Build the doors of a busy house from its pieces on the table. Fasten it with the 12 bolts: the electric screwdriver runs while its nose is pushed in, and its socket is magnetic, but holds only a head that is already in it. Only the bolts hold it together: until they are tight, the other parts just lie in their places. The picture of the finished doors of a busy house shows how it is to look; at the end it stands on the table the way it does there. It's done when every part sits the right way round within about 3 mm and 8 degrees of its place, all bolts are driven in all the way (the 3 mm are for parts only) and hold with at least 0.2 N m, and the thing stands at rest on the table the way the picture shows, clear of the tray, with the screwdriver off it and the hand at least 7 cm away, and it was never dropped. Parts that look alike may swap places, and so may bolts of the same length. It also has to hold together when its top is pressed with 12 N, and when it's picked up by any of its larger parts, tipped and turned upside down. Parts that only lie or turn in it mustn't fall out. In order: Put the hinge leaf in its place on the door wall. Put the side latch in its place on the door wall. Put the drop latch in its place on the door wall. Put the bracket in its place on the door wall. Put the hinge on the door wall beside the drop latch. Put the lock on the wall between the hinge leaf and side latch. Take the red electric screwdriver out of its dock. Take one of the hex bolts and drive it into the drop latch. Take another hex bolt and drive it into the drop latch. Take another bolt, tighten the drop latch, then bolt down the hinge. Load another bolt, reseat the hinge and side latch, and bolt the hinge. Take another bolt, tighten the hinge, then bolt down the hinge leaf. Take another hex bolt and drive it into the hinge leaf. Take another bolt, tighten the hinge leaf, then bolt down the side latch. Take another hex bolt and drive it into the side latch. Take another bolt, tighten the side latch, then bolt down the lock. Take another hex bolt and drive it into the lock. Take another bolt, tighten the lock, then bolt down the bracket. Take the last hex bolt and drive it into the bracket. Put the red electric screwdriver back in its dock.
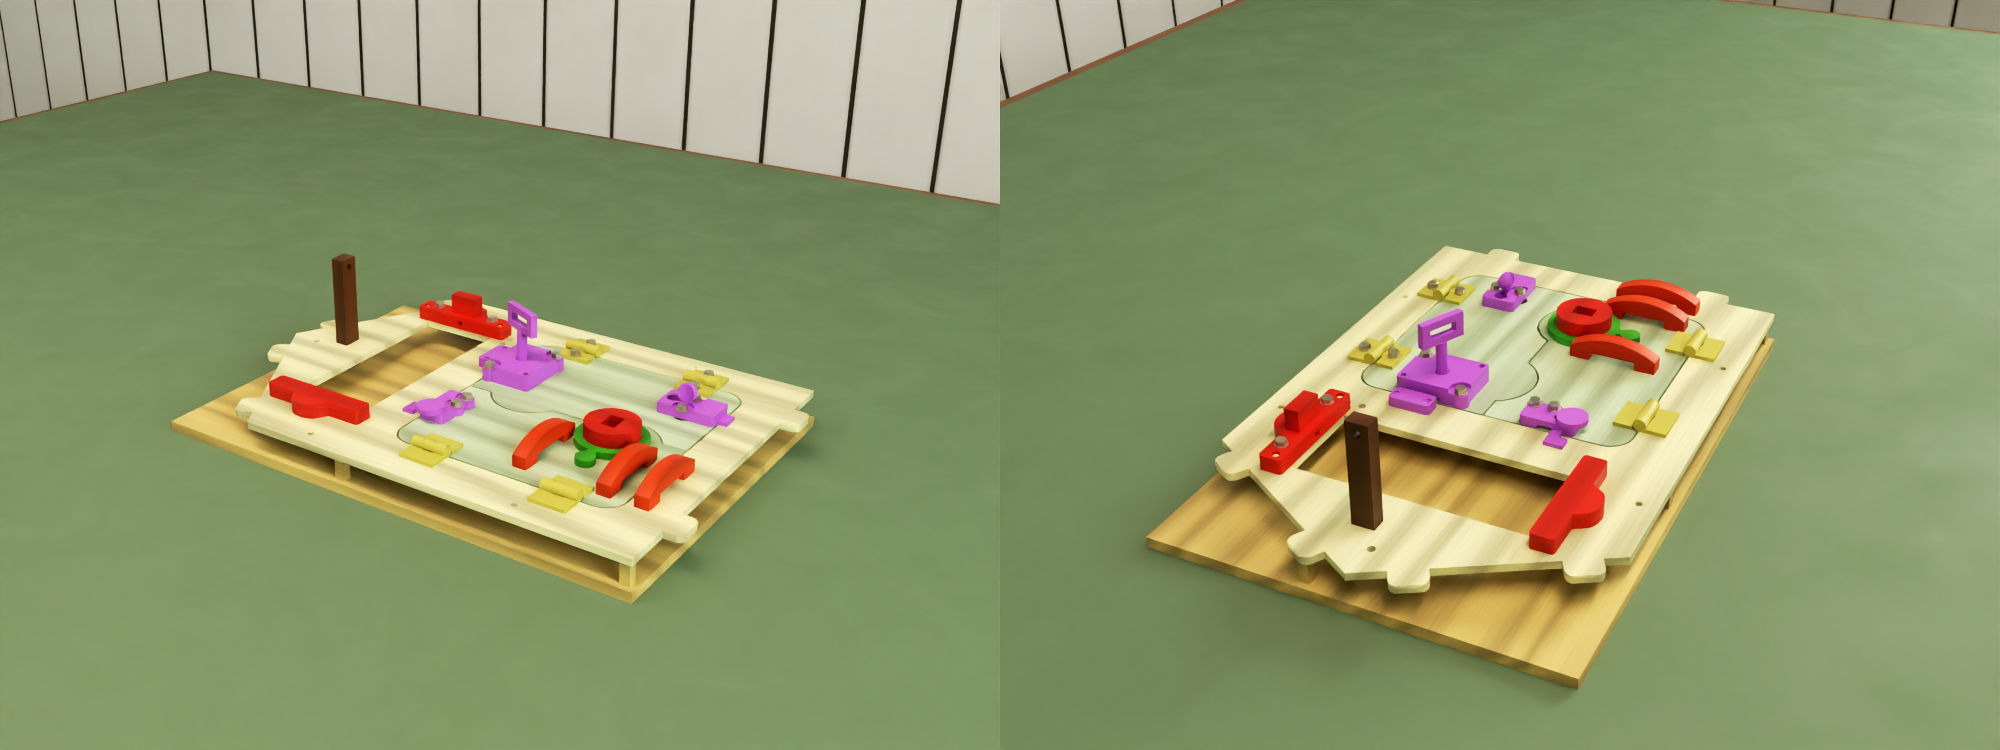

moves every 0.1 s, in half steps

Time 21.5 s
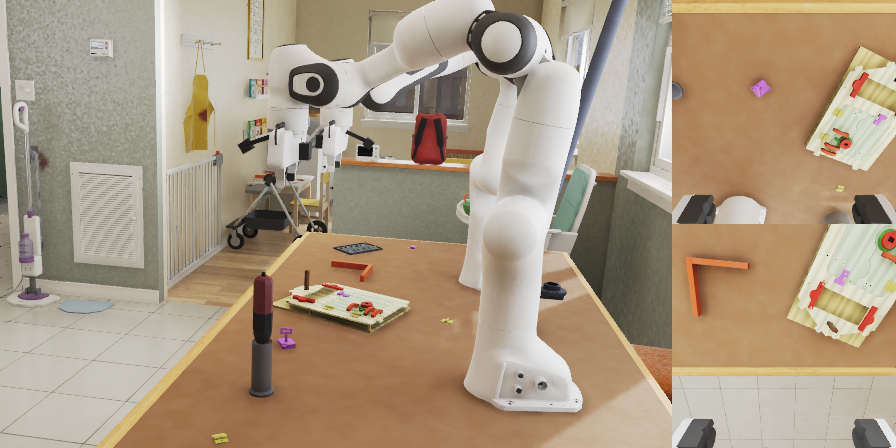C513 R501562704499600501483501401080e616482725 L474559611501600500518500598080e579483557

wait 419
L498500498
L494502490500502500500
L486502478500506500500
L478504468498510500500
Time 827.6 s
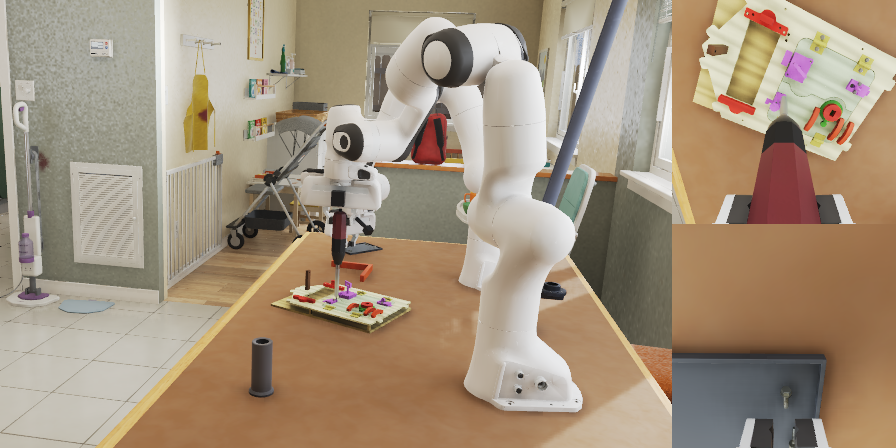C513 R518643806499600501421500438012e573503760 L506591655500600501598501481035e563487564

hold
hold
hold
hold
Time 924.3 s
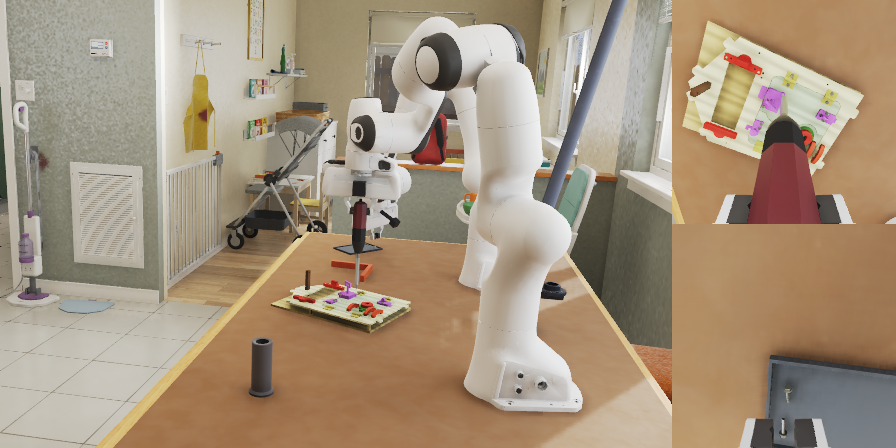C513 R542638820507599508427511433012e581498761 L519586668500600501598500481035e561488566

hold
hold
hold
hold
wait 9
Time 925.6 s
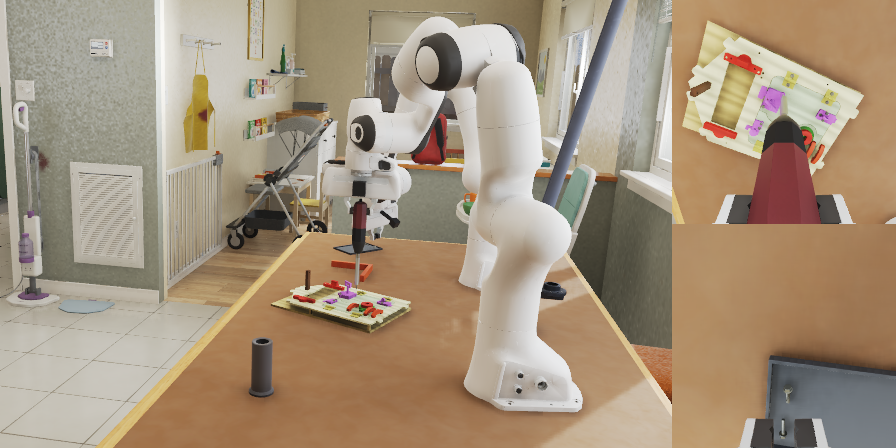C513 R542638820507599508427511433012e581498761 L519586668500600501598500481035e561488566

hold
hold
hold
hold
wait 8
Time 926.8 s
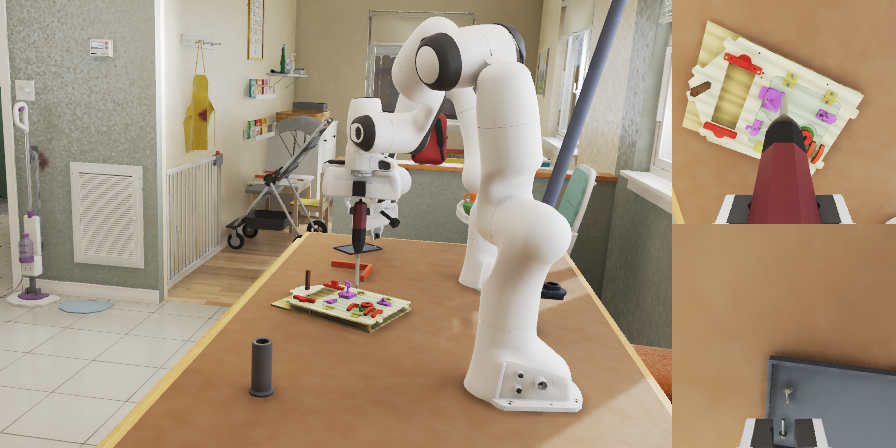C513 R542638820507599508427511433012e581498761 L519586668500600501598500481035e561488566

hold
hold
hold
hold
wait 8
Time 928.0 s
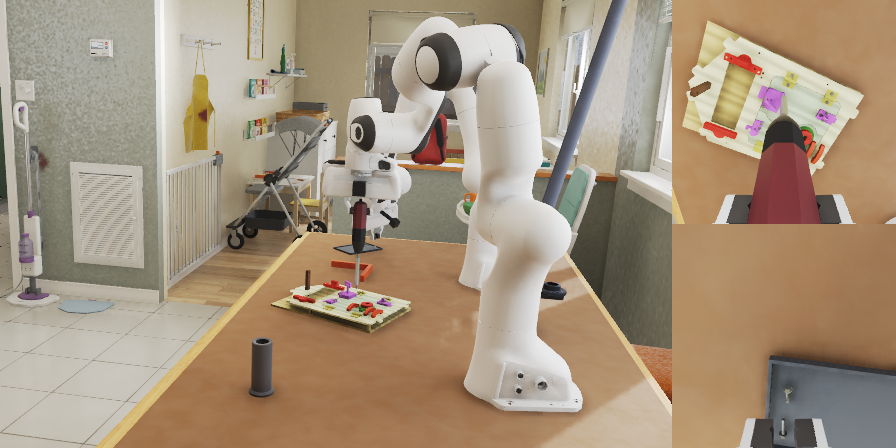C513 R542638820507599508427511433012e581498761 L519586668500600501598500481035e561488566

hold
hold
hold
hold
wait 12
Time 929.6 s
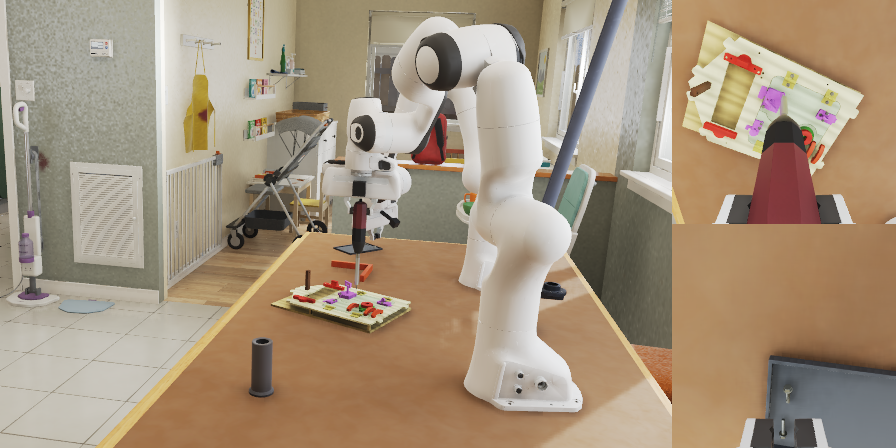C513 R542638820507599508427511433012e581498761 L519586668500600501598500481035e561488566

hold
hold
hold
hold
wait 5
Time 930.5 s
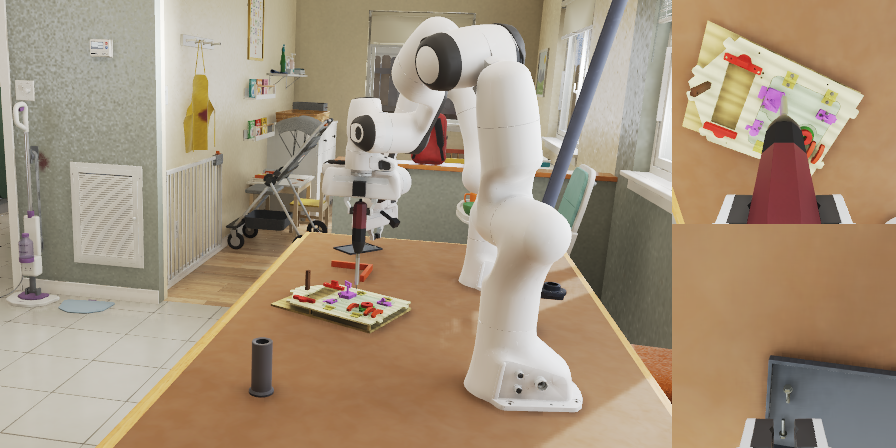C513 R542638820507599508427511433012e581498761 L519586668500600501598500481035e561488566

hold
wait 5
R500504500
R500514500500498500500 L498504498
R500524500 L496508498
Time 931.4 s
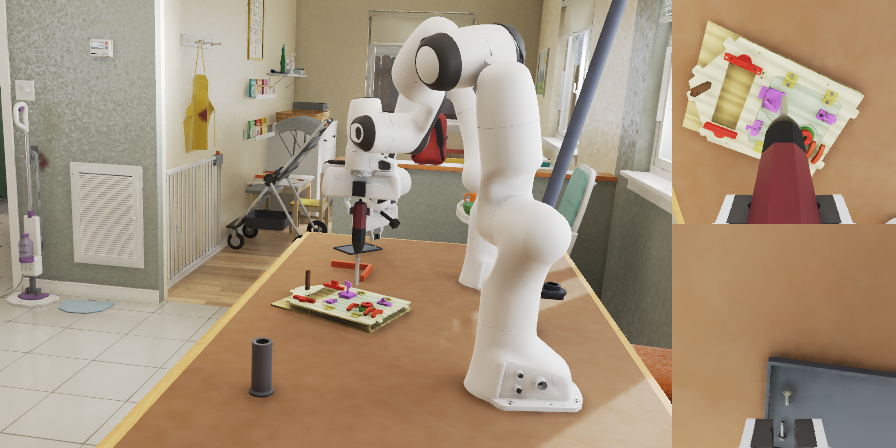C513 R542639820507599508427511433012e581499762 L519586668500600501598500481035e561488566

R502526500500498498500 L498508498
R500520502 L500506500
R498514500 L500504500
R498510500 L500502500
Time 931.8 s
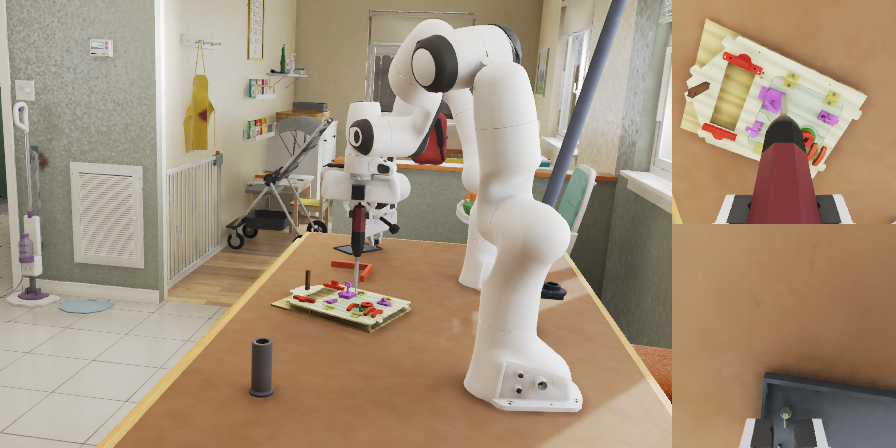C513 R541644820508599508428511432012e578502764 L519589668500600501598500481035e559488566

R500508498 L500500500
R500506498 L500500500
R500504500 L500502500
R500502502 L500502500
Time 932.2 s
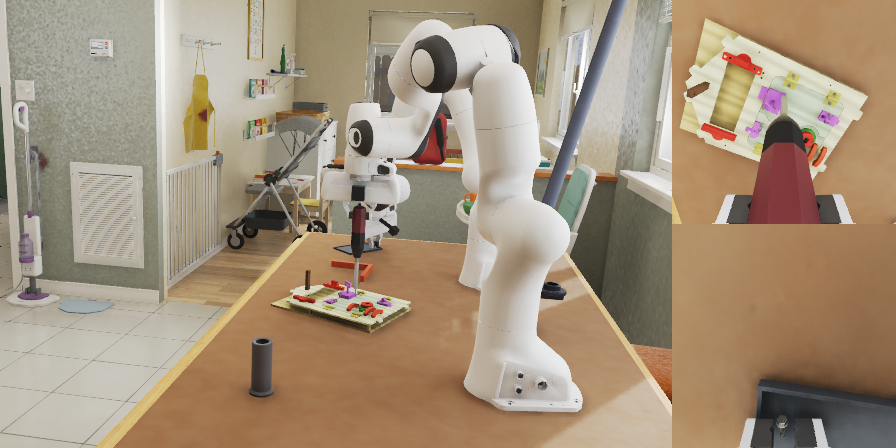C513 R541646820508599508428511432012e577503764 L519589668500600501598500481035e559489566

L500502500
R500500502
R500502500 L500500500
L500500500
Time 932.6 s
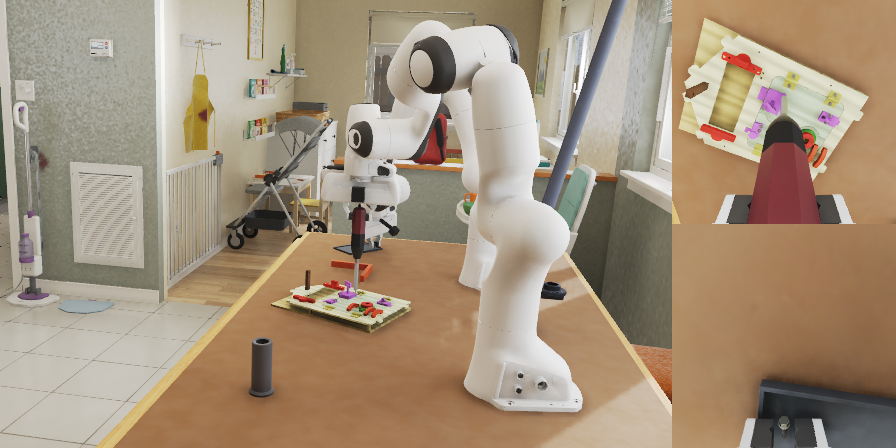C513 R541646820508599508428511432012e577503765 L519590668500600501598500482035e558489566

L500500500
R502500500
hold
hold
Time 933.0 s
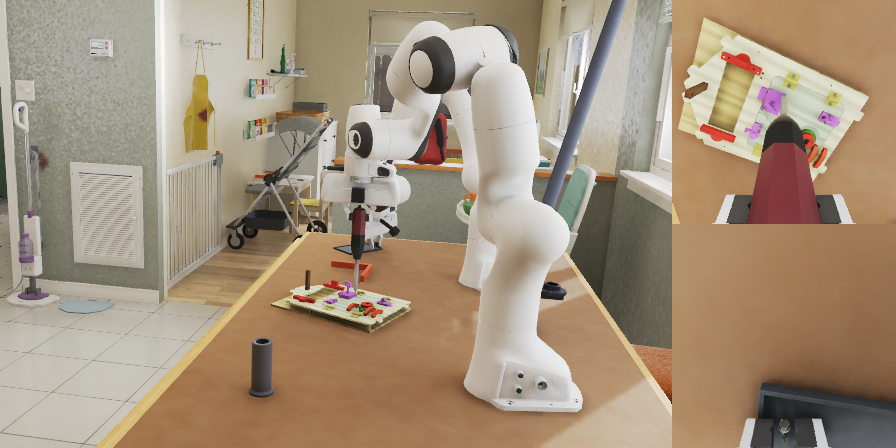C513 R542646820508599508428511432012e577503765 L519590668500600501598500481035e558489566

hold
R500500500500500500495 L502498500
hold
hold
hold
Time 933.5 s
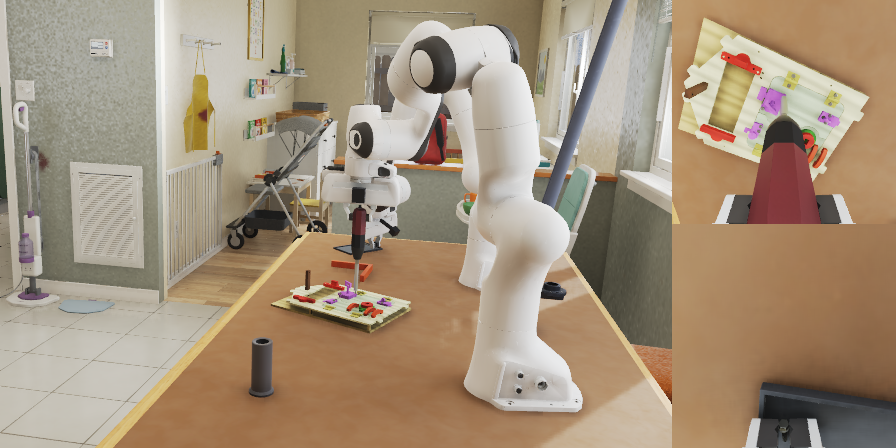C513 R542646820508599508428511432006e577503765 L519590668500600501598501482035e559489566

R500502500500500500497
hold
hold
R500502500500500500505 L498496502
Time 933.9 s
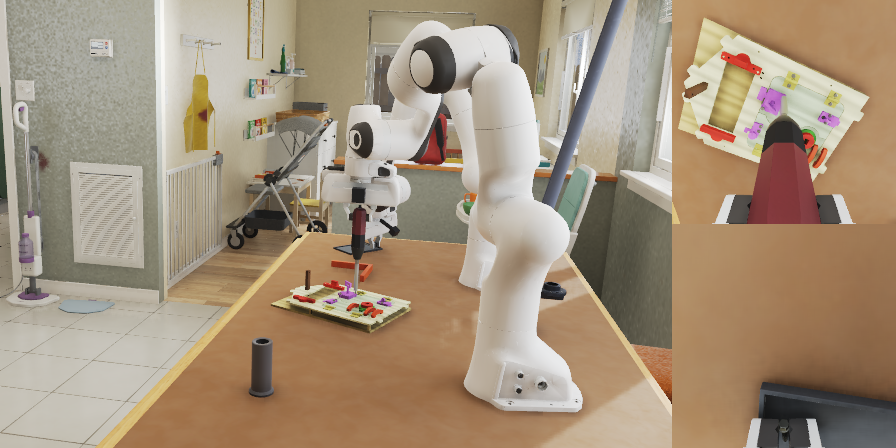C513 R542646820508599508428511432006e577503765 L519590668500600501598501481035e559489566

hold
hold
R498502498
R494502496
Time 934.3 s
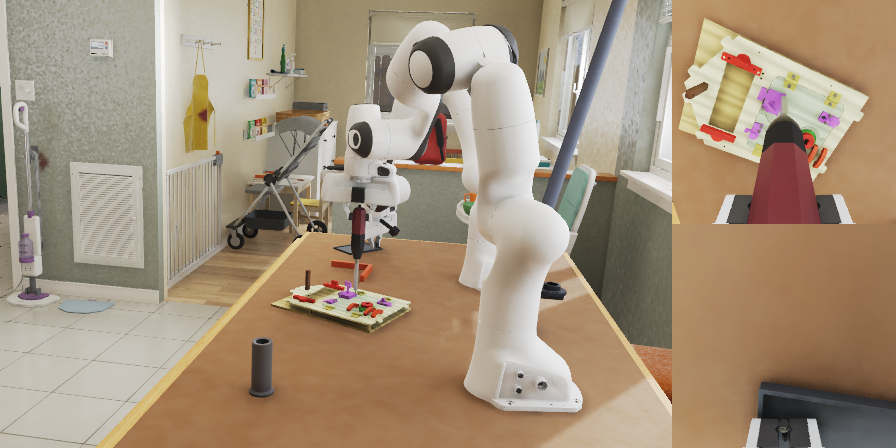C513 R542646820508599508428511432006e577503765 L519590668500600501598500481035e558489566

R492502494
R492502494
R494504494500500500515
R496504496500500500506
